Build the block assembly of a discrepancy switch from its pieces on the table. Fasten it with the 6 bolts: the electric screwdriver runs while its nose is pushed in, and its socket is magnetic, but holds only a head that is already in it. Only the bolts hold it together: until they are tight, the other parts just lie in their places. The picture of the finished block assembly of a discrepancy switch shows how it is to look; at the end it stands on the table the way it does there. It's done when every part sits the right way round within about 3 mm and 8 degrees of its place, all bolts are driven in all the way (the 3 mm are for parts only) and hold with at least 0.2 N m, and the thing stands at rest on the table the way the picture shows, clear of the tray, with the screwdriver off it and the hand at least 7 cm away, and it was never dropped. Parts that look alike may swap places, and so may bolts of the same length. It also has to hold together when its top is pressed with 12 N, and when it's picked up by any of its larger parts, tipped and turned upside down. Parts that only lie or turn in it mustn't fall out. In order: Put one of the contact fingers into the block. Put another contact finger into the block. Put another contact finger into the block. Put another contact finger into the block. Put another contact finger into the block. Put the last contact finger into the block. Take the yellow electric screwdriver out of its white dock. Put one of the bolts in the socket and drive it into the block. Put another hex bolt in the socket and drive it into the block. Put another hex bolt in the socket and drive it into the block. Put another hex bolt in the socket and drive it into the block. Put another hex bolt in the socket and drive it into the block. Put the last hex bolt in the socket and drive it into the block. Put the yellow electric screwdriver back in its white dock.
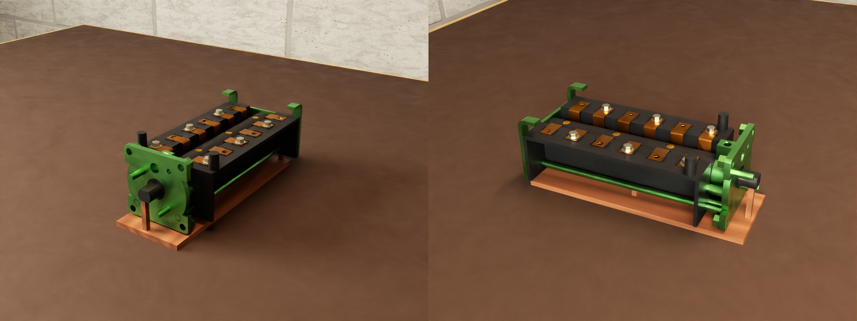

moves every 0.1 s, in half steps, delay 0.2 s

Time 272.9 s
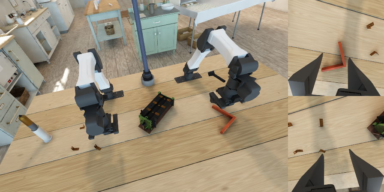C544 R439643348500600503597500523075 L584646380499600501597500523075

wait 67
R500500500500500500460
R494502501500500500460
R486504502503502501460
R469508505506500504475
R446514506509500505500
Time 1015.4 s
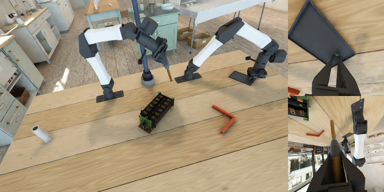C544 R520605419580560497504500600029 L668666442504598482597492479016

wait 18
L497506499
L497504499
L497502499500500500497
L500502500
L499502498500500500497
hold
L499502498500500500497
hold
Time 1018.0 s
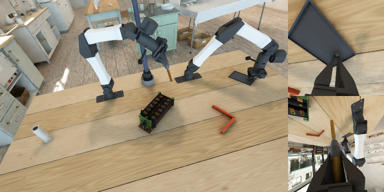C544 R520605419580560497504500600029 L668666442504598482597492479011

L501502497500500500497
hold
hold
hold
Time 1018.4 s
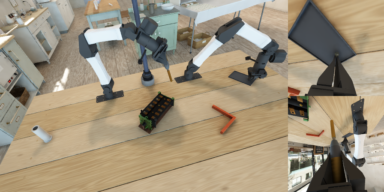C544 R520605420580560497504500600029 L668666442504598482597492479003

hold
L502502499500500500506
hold
hold
hold
L501502497500500500506
hold
L500502500
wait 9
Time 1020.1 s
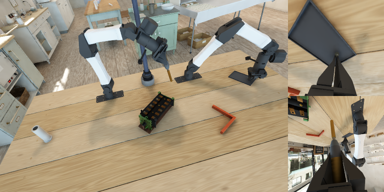C544 R520605420580560497504500600029 L668666442504598482597492479004

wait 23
L500500500500500500490
L500498500
L498492496
L494482492498500501500
L487470486496498502500
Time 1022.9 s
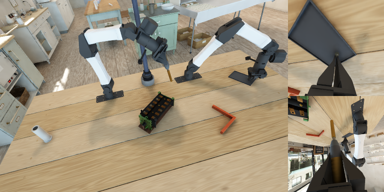C544 R520605420580560497504500600029 L668666442503598482597493479003

L469466470496494506500
L450470450494490511500
L428480431491486519500
L413490420490482522500
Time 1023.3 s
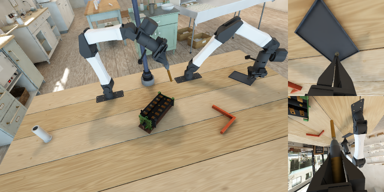C544 R520605420580560497504500600029 L664663440501598481598496481003

L398498420492478527500
L390502423494478531500
L386500428497478532500
L384498435499478533500
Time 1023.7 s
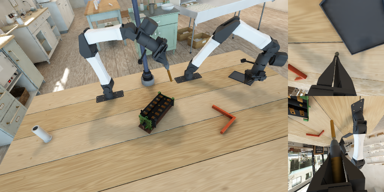C544 R520605420580560497504500600029 L647662425488596475599511493003

L380494441502478534500
L378492446504478535500
L374492450507478536500
L372492456512478536500
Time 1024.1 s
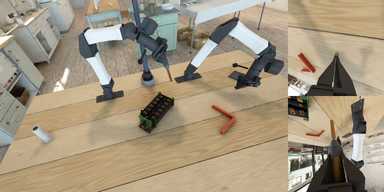C544 R520605420580560497504500600029 L627661414472592473595530506003

L368490464514478537500
L369488470519478538500
L366488478523478538500
L365488485526478539500
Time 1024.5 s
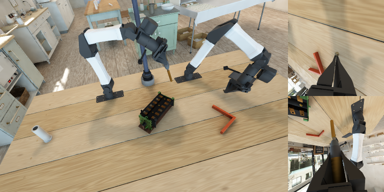C544 R520605420580560497504500600029 L605660408456586475585549521003

L363486492530478539500
L363482496535478539500
L364480503541478539500
L364478509546480536500
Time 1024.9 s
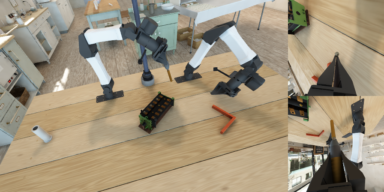C544 R520605420580560497504500600029 L582658406440578483568561540003

L370478517550480535500
L374476526554480533500
L382476534557482530500
L390476537560484526500
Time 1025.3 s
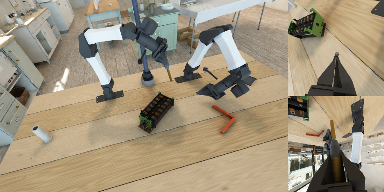C544 R520605420580560497504500600029 L560655408426567495549558565003

L399476539562486523500
L405478542563486520500
L412482543562488517500
L420484541560490513500
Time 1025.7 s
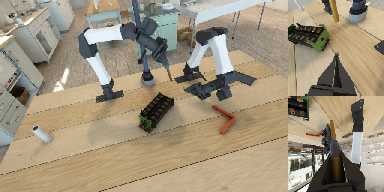C544 R520605420580560497504500600029 L542652414417555510535537586003

L434486538548492510500
L446486532534496507500
L464490522519498505500
L478492514
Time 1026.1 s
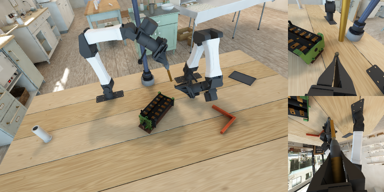C544 R520605420580560497504500600029 L530649420413545521529511595003

hold
hold
L498500501500500500500
hold
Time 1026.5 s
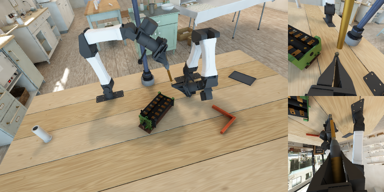C544 R520605420580560497504500600029 L527648422413543523528508596003

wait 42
L498498501
R514462498 L498496501
R515464495 L500490500
L500482500
L500476500
R514464498498500486500 L500476500499500498500
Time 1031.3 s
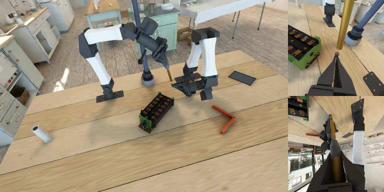C544 R520605419580560497504500600029 L528647422413543522528507596003

L500480500
L501486502497502499500
L500490500496502500500
L500490500
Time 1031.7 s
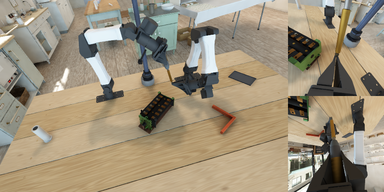C544 R520606419580560497504500600029 L528644422413544522528508596003

R516464497 L501490497493500499500
L499488498493500499500
R516464497 L499486498494498501500
R519464498499500483500 L499484498494498502500
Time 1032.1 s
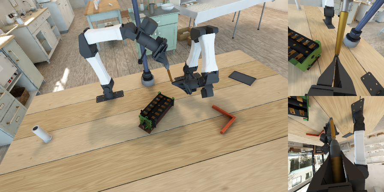C544 R520605419580560497504500600029 L528643422413545522529511595003

R521462498498500481500 L498484501494498502500
R523462497
L496488502
hold
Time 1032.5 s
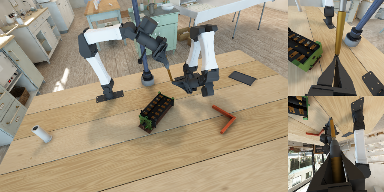C544 R520604419581559497504500600029 L528642422413546519529515595003

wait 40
R522470495498500486500 L496486500504498505500
R521476493498500490500 L495486498505496507500
R525478493498500496500 L495484498
R530480494499500503500 L495482498506496508500
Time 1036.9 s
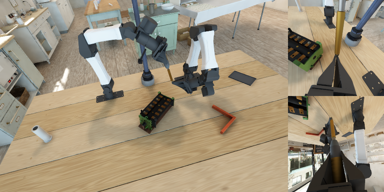C544 R520604419580559497504500600029 L528642422414546519529515594003

R534484494500500509500 L495480498
R534490492499500513500 L493480499506496508500
R532494493499500513500 L494478496
R527498492499500513500 L494476496507494510500
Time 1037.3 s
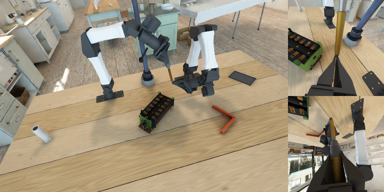C544 R522604419577564497503500600029 L528642422413546519529515595003

R520508491500502515500 L492470497509492511500
R509520492499502518500 L489464496511492515500
R499532494499500518500 L489458494512490517500
R492544491498502520500 L488452492513488520500
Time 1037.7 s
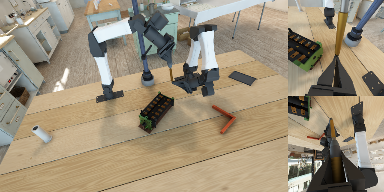C544 R526603419570572498503500600029 L528642422413546519529515595003

R479560492499502527500 L485442491517484523500
R469576489498504536500 L484432487518482527500
L484432489
R474566491500502530500 L486438493517486523500
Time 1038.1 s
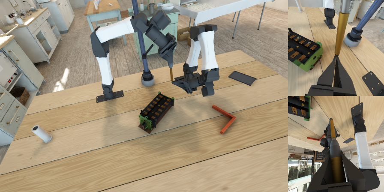C544 R526604418568573498503500600029 L528641422413545519528514595003

R489536496500500520500 L490462498511492515500
R506508499501500508500 L495480498503496507500
R513492501502500504500 L497490499502498504500
R514478498501500497500 L500498500498500501500
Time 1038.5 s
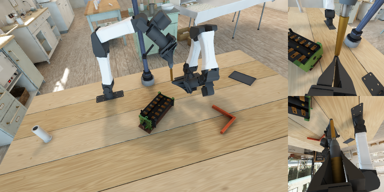C544 R526604419568574498503500600029 L528641422413545519528514595003

R514466498500500491500 L500500500498500501500
R514458503499500487500 L500502500497500499500
R513454501500500485500 L500504500497502499500
R514452498499500483500 L500508500
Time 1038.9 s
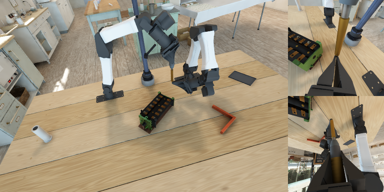C544 R528604419565576499503499600029 L528642422414547519529515595003

R514452503 L502508499
hold
L500508500497502497500
hold
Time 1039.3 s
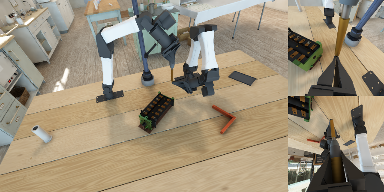C544 R528604419564577499503499600029 L528642422414546519529515595003

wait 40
L502508499497502497514
L502504499499500498513
L500500500500500500500
hold
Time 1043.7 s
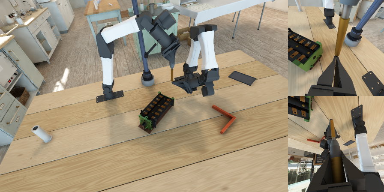C544 R528604419564577499503499600029 L528642422413546519529514595016

R513458501
R513468501498500486500
R513474501500500489500
R511470500
R508464494499502487500
R504454483499504487500
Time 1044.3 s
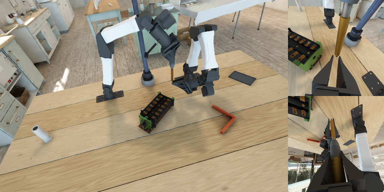C544 R528603419564576499503499600029 L528642422414546519529514595016

R496446465498510486500
R480438439496518482500
R468442416496524480500
R462454399495528483500
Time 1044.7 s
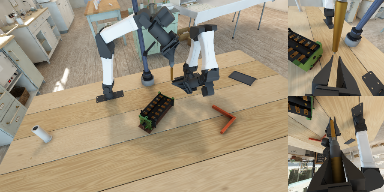C544 R526599414566575496508499600029 L528642422414546519529514595016

R465474391495530485500
R476500390495530489500
R487522399497528493500
R494536411498524494500
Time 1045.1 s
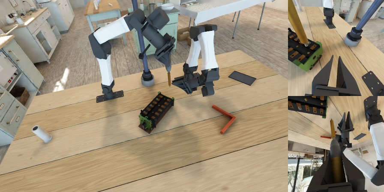C544 R519599397566574484524500597029 L528642422414546520529514595016

R499534428498518494500
R503520453497512493500
R507502471
R509492485
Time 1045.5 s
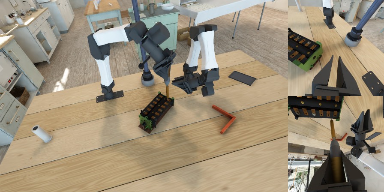C544 R517609385560577478536500593029 L528642422413546519529514595016

hold
R509478492
hold
hold
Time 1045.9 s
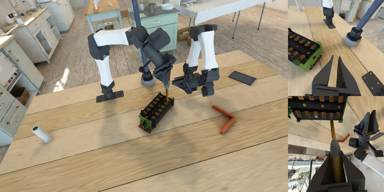C544 R517611384560577477536499593029 L528642422413546519529514595016

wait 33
R513476494495500489500
R514482498496498491500
R514488498497498493500
R515492495
R515492495497500493500
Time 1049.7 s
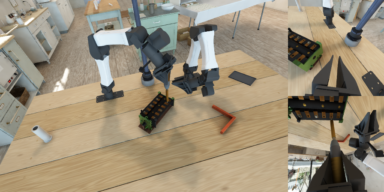C544 R517612384559577478536499593029 L528642422414546519529514595016

R515490495
hold
hold
hold
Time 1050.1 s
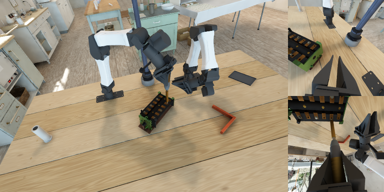C544 R517613384559578478536499593029 L528642422413546519529514595016

hold
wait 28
R515484494496500491500
R513488490497500493500
R514490492497500493500
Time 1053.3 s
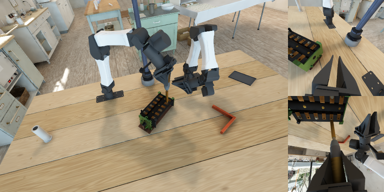C544 R517613384559578478536499593029 L528642422413546519529514595016

R515490494497500493500
R515488495497500493500
R514490492
R511496491498500494500
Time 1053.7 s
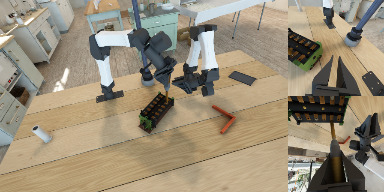C544 R517615384557579478536499593029 L528642422414546519529514595016

R511500495498500496500
R509504496499500498500
R507508495500500500500
R507508497501500502500
hold
hold
hold
hold
R505510496
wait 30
R506508498500500500500
R507494497498500496500
R510476493496500491500
R508464494494500487500
R507454495494500485500
R506452499493500483500
R508454499492500482500
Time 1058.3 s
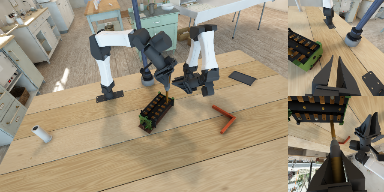C544 R517614384558579478536499593029 L528642422413546519529514595016

hold
hold
hold
hold
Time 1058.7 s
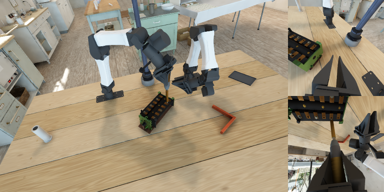C544 R517612384560577477536499593029 L528642422414546519529514595016

hold
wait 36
R512474497
R513480499496500491500
R514486498497498493500
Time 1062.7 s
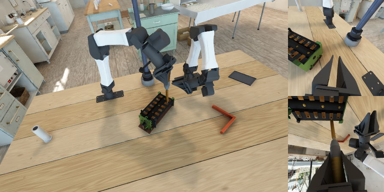C544 R517612384560577477536499593029 L528642422413546519529514595016

R514488498
hold
hold
hold
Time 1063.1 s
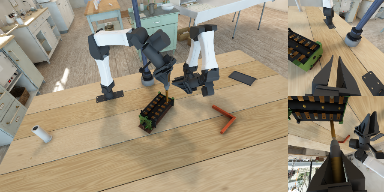C544 R517613385559578478536499593029 L528642422414546519529514595016

hold
hold
hold
hold
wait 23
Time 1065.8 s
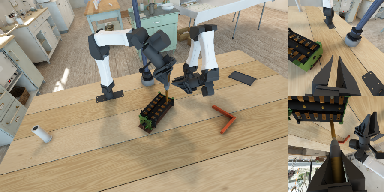C544 R517613385559578478536499593029 L528642422414546519529514595016

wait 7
R515486495497500493500
R515490494
R514490492497500493500
R515488495497500493500
R515490495497500493500
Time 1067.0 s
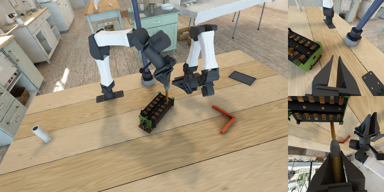C544 R517614384558578478536499593029 L528642422414546519529514595016

R514490492497500493500
R513494494498500494500
R512500497498500496500
R510506498499500498500
R507510495500500500500
R505512496501500502500
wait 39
R507496497498500496500
R511478495497500493500
R508466494495500489500
R508454494494500485500
R509456496491500484500
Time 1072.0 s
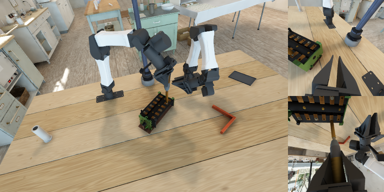C544 R517615384558579478536499593029 L528642422413546519529514595016

R509458496
hold
R508462494494502485500
hold
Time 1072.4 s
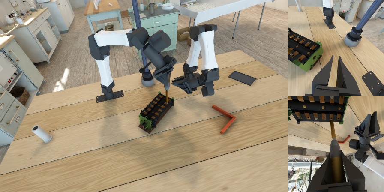C544 R517613384559578478536500593029 L528642422414546519529514595016

hold
hold
hold
hold
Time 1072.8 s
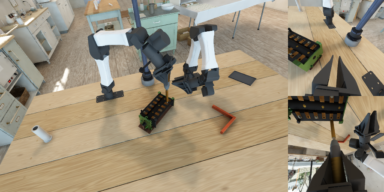C544 R517612384559577477537499593029 L528642422414546519529514595016

hold
hold
hold
hold
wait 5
